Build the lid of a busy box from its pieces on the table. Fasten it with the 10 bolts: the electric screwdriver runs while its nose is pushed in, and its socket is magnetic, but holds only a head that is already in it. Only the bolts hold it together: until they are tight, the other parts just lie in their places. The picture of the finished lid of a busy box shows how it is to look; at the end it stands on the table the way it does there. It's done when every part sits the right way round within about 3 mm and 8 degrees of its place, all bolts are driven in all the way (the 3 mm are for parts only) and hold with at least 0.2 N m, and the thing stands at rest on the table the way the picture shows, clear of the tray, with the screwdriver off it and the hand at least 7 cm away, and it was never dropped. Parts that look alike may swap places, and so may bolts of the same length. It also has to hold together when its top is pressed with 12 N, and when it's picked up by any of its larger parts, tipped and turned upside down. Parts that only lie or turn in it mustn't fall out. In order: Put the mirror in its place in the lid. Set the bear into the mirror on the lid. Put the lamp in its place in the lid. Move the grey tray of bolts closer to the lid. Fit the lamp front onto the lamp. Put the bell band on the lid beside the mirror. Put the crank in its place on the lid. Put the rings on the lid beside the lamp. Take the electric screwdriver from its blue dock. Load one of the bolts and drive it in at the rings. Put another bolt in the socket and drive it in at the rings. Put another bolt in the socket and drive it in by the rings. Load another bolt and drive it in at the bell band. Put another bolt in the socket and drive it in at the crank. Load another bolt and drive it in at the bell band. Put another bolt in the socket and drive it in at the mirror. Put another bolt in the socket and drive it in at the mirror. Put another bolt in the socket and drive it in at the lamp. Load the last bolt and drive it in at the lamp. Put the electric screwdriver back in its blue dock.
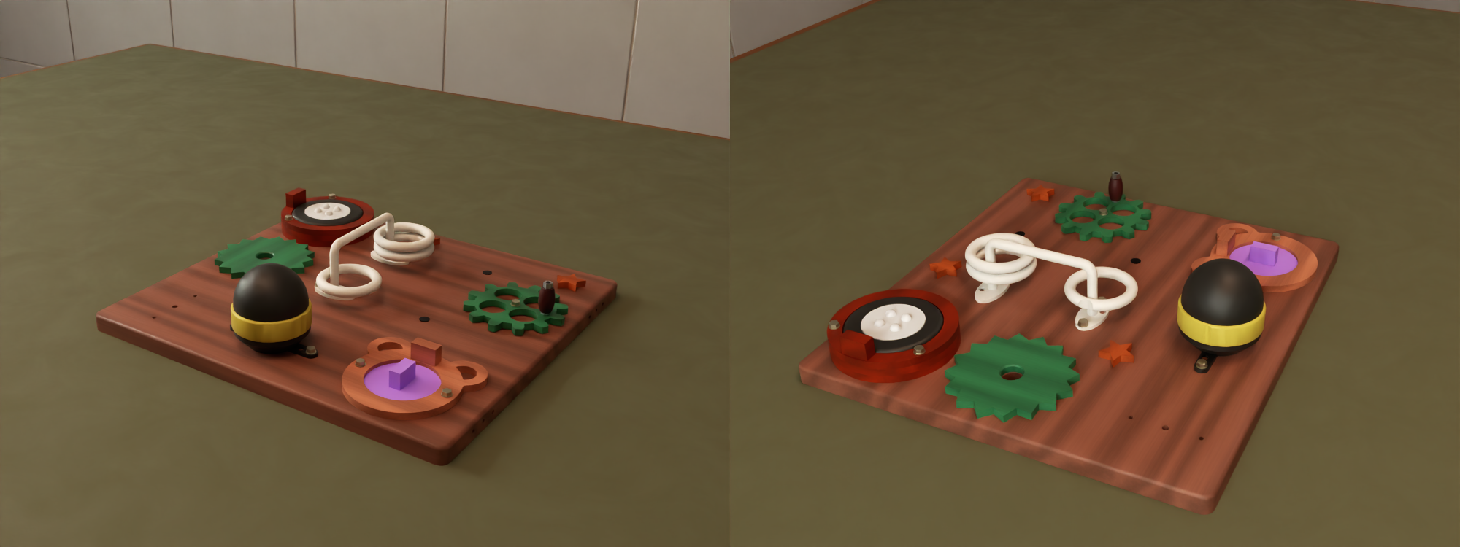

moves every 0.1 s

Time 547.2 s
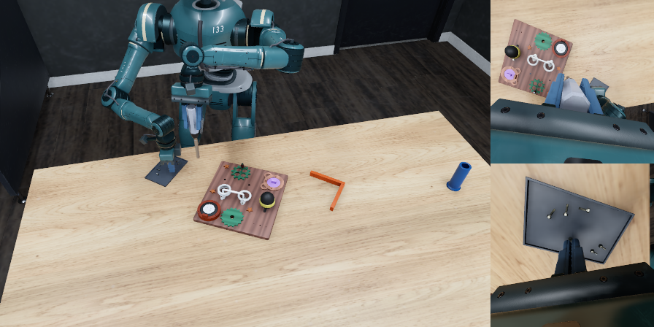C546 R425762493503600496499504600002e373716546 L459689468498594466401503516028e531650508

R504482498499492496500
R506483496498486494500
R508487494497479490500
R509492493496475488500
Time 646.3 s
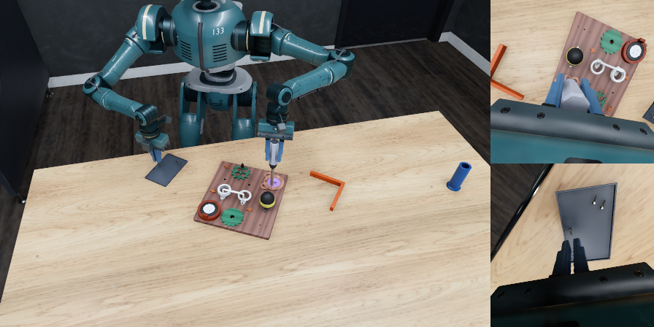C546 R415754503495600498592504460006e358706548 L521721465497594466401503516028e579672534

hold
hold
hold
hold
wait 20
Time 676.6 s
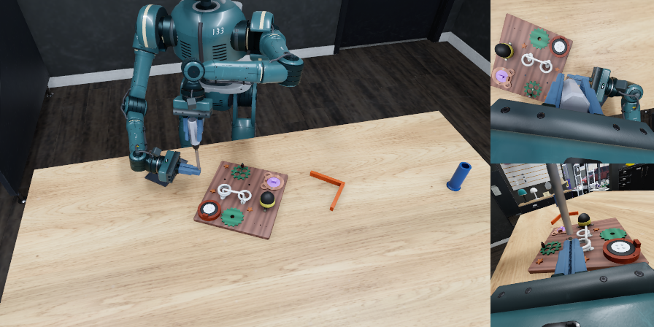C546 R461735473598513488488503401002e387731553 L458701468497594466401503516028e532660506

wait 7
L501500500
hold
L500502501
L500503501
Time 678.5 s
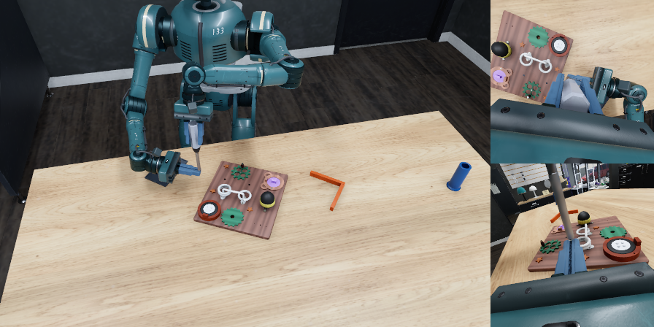C546 R460736473598514488487503401002e387731554 L458705469497594466401503516028e532662506

hold
hold
L500502500
L500500499
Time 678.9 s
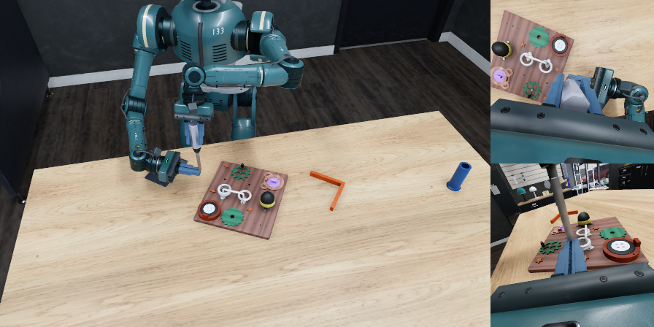C546 R460736473598514488487503401002e387731554 L459705468498594466401504516028e532662506

L500500499
hold
hold
hold
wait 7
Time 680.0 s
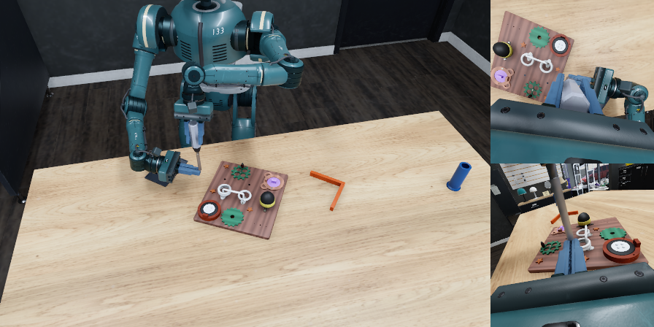C546 R460735473598513488487503401002e387731553 L459704468498594467401504516028e532662506

hold
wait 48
R500499500500500499514
R500499500500500499507
hold
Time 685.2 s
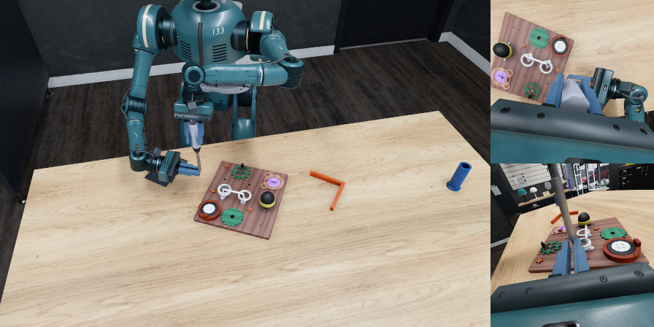C546 R460736473598513488487503401008e387731554 L459704468498594466401504516028e532662506

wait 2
R498499501 L500501501
R494498501 L500500501
R488499502500500500500 L501497501
R481499503501500502512 L503494500
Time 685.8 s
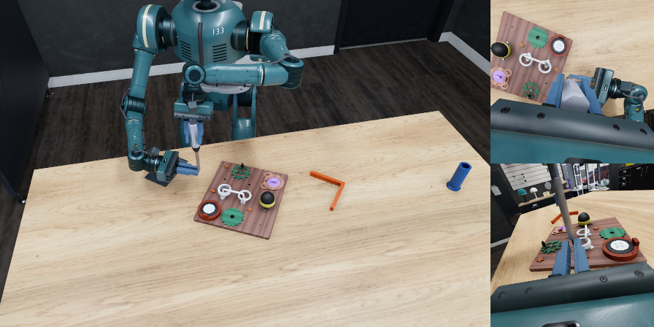C546 R459735474598513488487503401007e385731554 L458704468497594466401502516028e532662506

R478503507504500506500 L506491501
R480506512507501511500 L514491503
R484509515511502517500 L527495505
R489510518515503522500e473489504 L538500507
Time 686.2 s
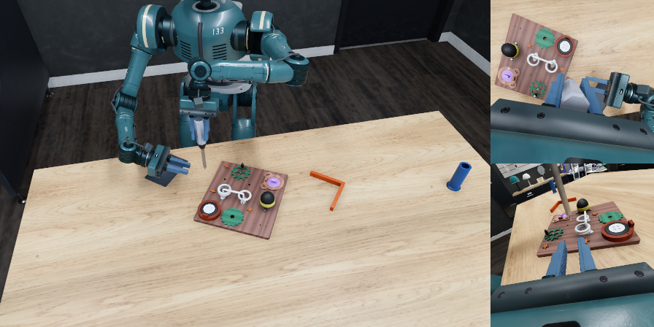C546 R450737478595529488485511402019e375729557 L465701469498594466401504516028e538661507

R490511519517505526500 L546504509
R491512521517506527500 L549507510
R490512521516508527500 L550507510
R489511521515509527500 L550506509
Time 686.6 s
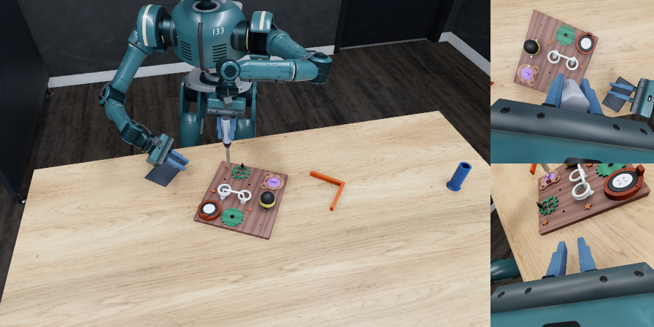C546 R447743486574566492468525409019e365722556 L486704473498594466401504516028e558664515

R488510521514510527500 L551506508
R488509521513512528500 L552508509
R488509521512513528500 L550508509
R487508521511513528500 L549507509
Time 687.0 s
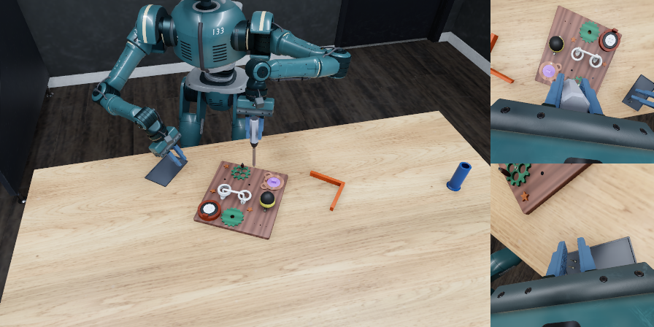C546 R443748493545589497446525420019e363715550 L505707477498594466401504516028e576668530

R488507520509512527500e515493483 L544507508
R489506518506512525500 L537509506
R492504514504509519500 L526514505
R495502509503506512500e507493490 L515518503
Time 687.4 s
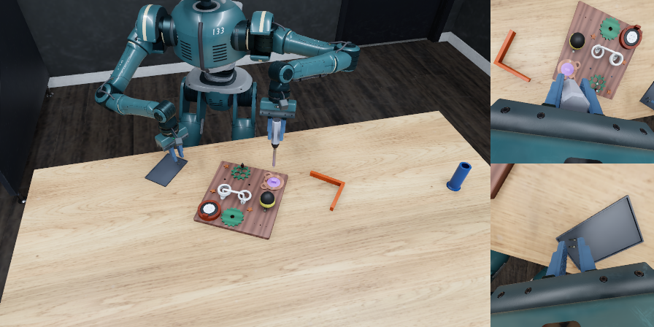C546 R437753501506600503425506434019e369712544 L524712480498594466401503516028e585670543

R498501505502503506500 L507519501
R499500502 L503519501
L500515501
L500508501
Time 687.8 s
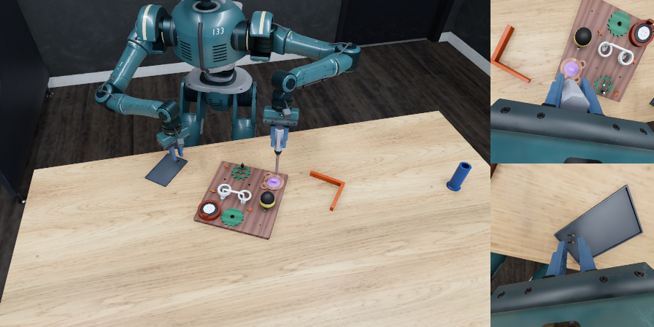C546 R437753502501600505423503437019e370711542 L526720480498594466401504516028e587672545

L500503501
L500501500
hold
hold
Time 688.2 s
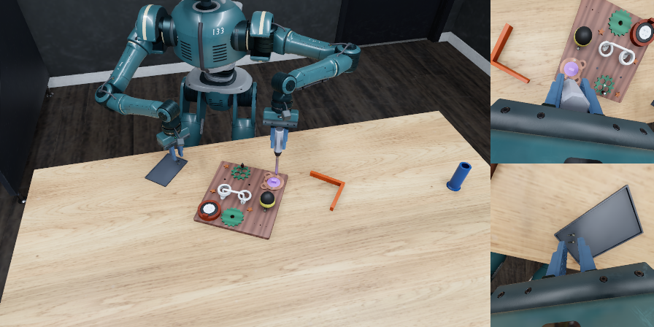C546 R437753502501600505423504437019e370711542 L526721480498594466401504516028e587672545

hold
hold
hold
hold
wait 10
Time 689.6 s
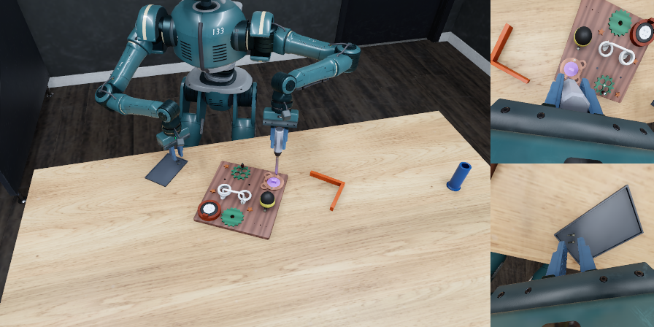C546 R437753502501600505423504437019e370711542 L526721480498594466401504516028e587672545

hold
hold
hold
hold
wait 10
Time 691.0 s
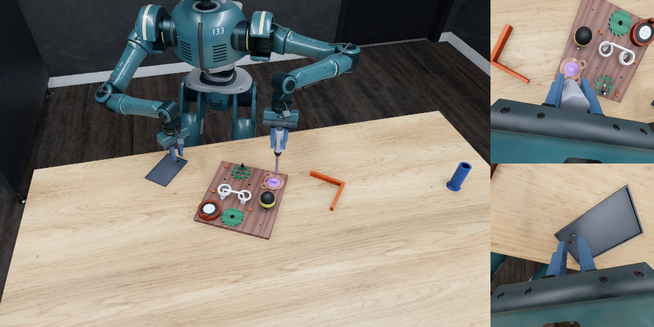C546 R437753502501600505423504437019e370711542 L526721480498594466401504516028e587672545

hold
hold
hold
hold
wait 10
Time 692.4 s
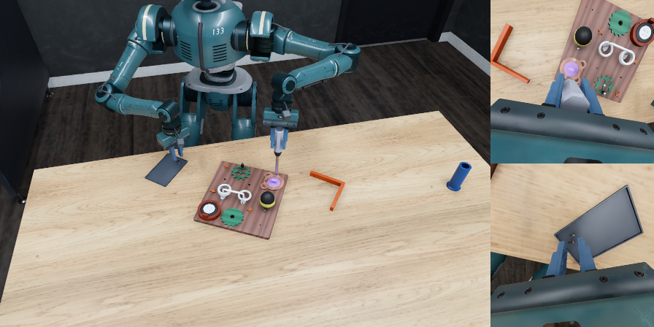C546 R437753502501600505423504437019e370711542 L526721480498594466401504516028e587672545

hold
hold
hold
hold
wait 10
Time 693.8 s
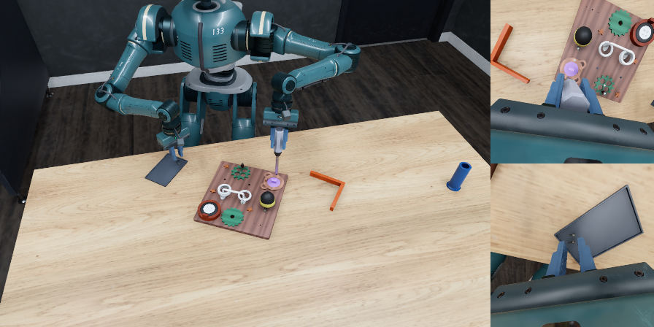C546 R437753502501600505423504437019e370711542 L526721480498594466401504516028e587672545

hold
hold
hold
hold
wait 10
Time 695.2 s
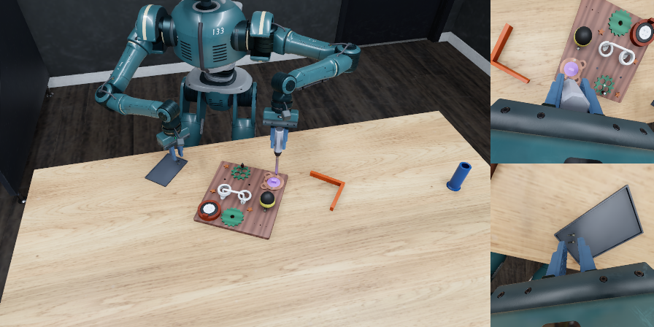C546 R437753502501600505423504437019e370711542 L526721480498594466401504516028e587672545

hold
hold
hold
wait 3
R500502500 L500499501
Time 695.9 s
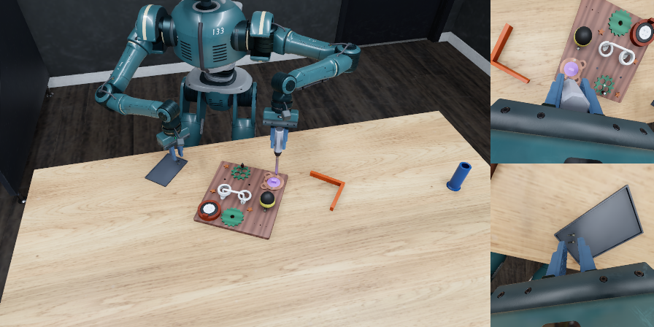C546 R437753502501600505423504437019e370711542 L526721480498594466401504516028e587672545

R501504501500499500500
R501508501 L499500502
R501511500500498500500 L499502502
R500514499500498500500 L500504502
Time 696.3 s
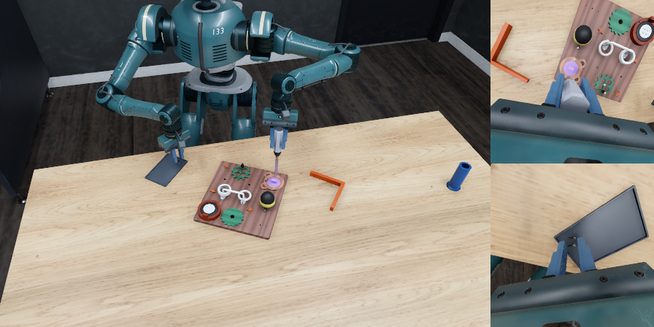C546 R437757502501600505424504435019e370712543 L526722481498594466401504516028e587673545

R500515500500498500500 L501505501
R500513501 L500506501
R500509500 L500505500
R500506499 L500506500
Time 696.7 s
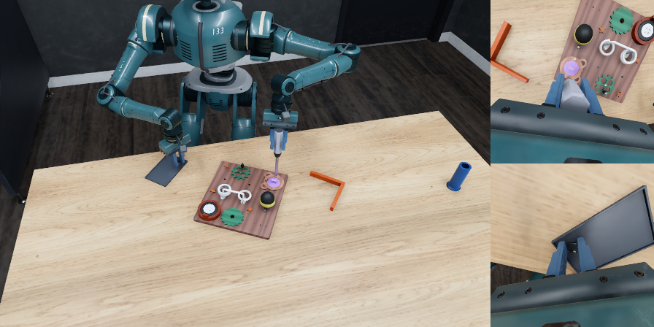C546 R437762502500600505425504434019e370713544 L526723481498594466401504516028e587673546

R500504499 L501506501
hold
R500501500
L500500500
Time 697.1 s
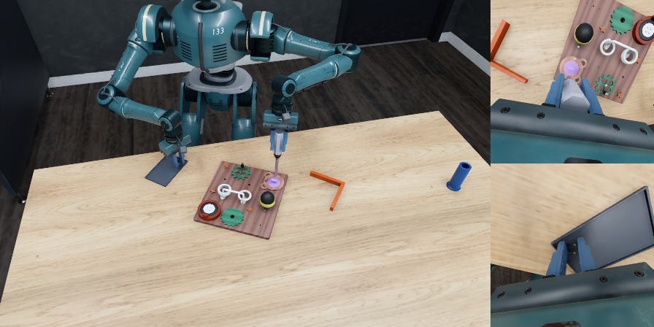C546 R437763502500600505425504434019e370714544 L526725481497594465401503516028e587673546

R500501500500500500493
hold
hold
R500501500500500500496
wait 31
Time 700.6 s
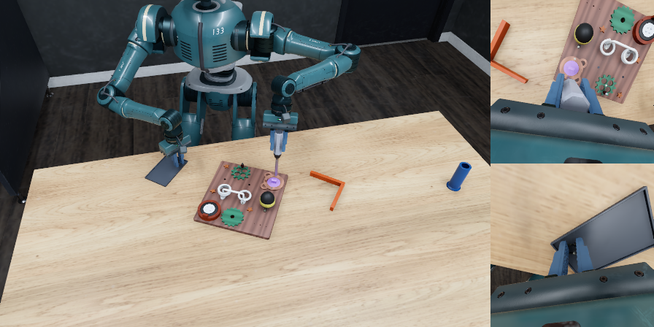C546 R437763502500600505425503434015e370714544 L526725481498594466401503516028e587673546

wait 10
L500501501
L500502501
R500500500 L500503500
R499500498 L499504500
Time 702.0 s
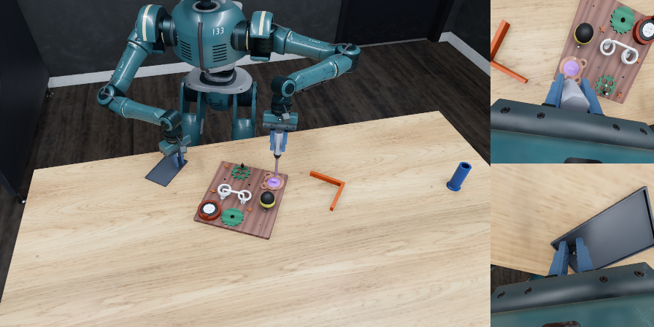C546 R437763502500600505425503434015e370714544 L526725481498594466401504516028e587673546

R496499495 L499505500
R493499492 L499505500
R492499490 L500505500
R491499489 L500505500
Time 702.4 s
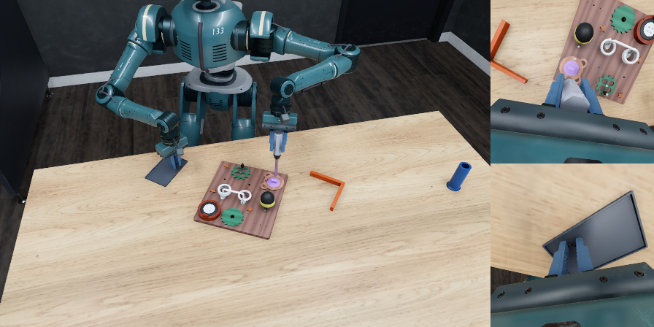C546 R434763499500600505425504434015e370712544 L526725481498594466401504516028e587673546

R491500489
R491500490
R493500491
R495501493
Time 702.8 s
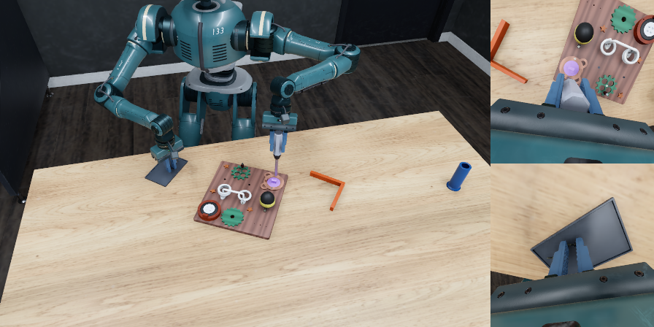C546 R430763495500600505425503434015e369711543 L526726481498594466401504516028e587673546

R496501495
hold
R499500499500500500515 L499505499
R500500500500500500504
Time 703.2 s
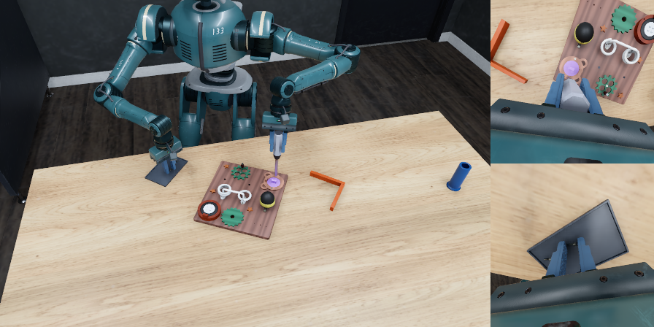C546 R430763494501600505425503434024e368711543 L526726481499594466401504516028e587674545

L500504500
R500501500500500500492
hold
hold
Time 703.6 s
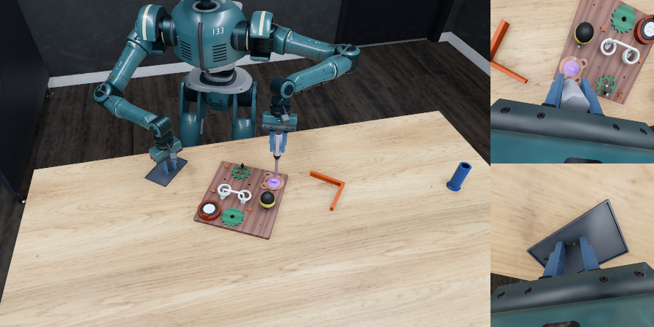C546 R430763494501600505425503434022e368711543 L526726481498594466401504516028e587674546

R500500500500500500493
hold
hold
hold
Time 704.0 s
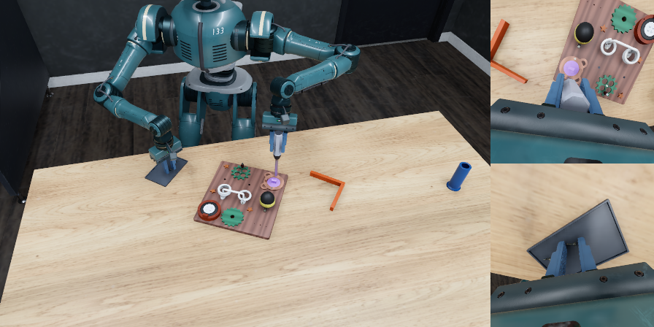C546 R430763494501600504425503434019e368711543 L526726481498594466401504516028e587674546

L500504500
R501498500 L499505500
R501495500501501500500
R501492499500503500500
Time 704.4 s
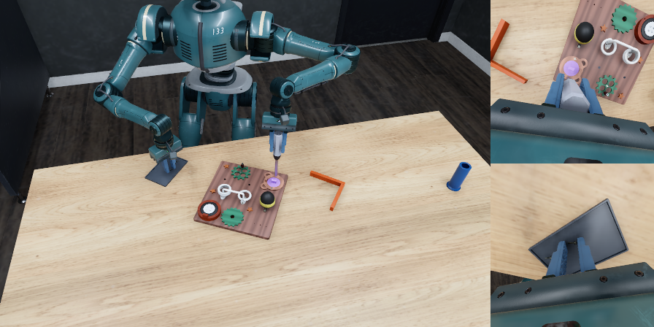C546 R430761494501600505424504435019e368710543 L526726481499594466401504516028e587674545

R500491499500507500492
R500492499500513500500
R501493500500521500497
R502495501500527501500 L500504499
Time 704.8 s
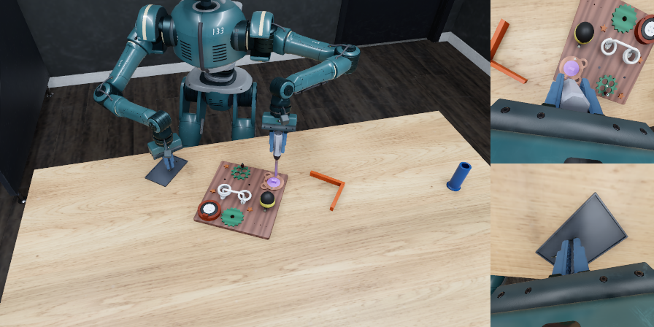C546 R429758493502600504411504455007e369710543 L526726481499594466401504516028e587674545

R502497500500531500500
R502498500500532500500
R501497501500532500500 L500504500
R501496501500532500500
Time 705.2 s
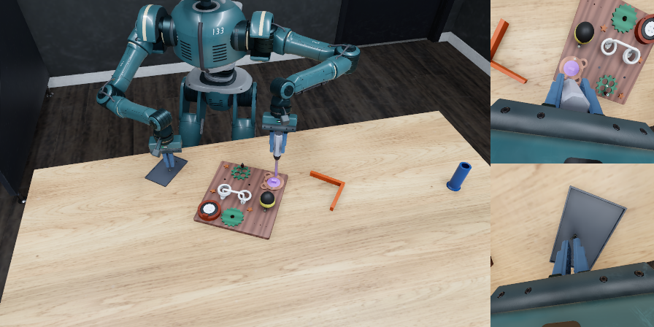C546 R429756492504600503400504502007e370713544 L526726481498594466401504516028e587674545

R501497501501532500500e501499499
R501497500501532500500
R501497500500532500500e498494497 L499504500
R502497501500533500500 L499505500
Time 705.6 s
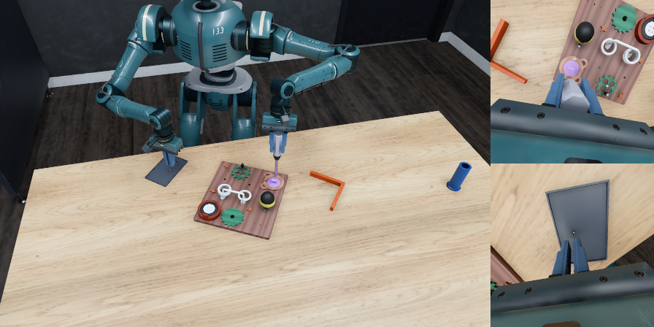C546 R427755492505600501413504549007e370712543 L526726481499594466401504516028e587674545

R501496500500531500500e499497498
R501497499500527500500e498494497
R500498499500522500500
R500499500500515500500
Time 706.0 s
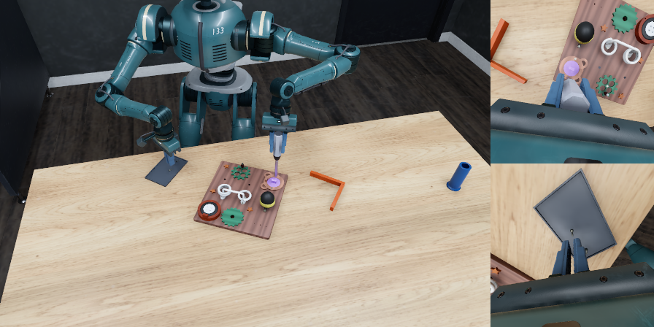C546 R426754493505600499437504577007e370711542 L526727481499594466401504516028e587674545

R501499501500508500500
hold
hold
hold
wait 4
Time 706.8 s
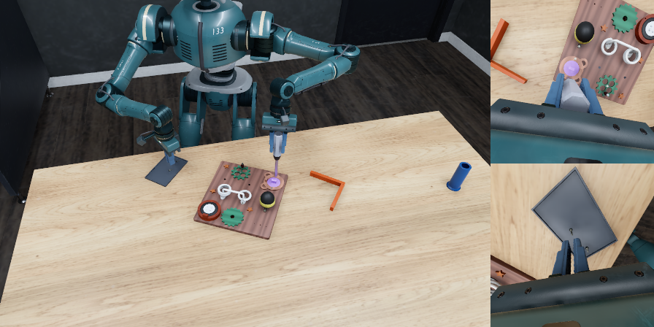C546 R426753493505600499440504580007e370711543 L526727481499594466401504516028e587674545

hold
hold
hold
hold
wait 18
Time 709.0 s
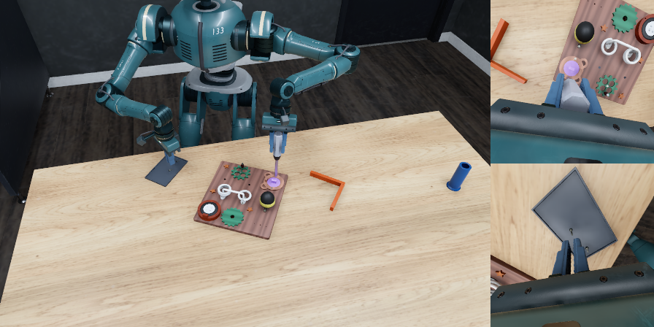C546 R426753493505600499440504580007e370711543 L526727481499594466401504516028e587674545

hold
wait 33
L500499500
L500478499
L495460498e497488494
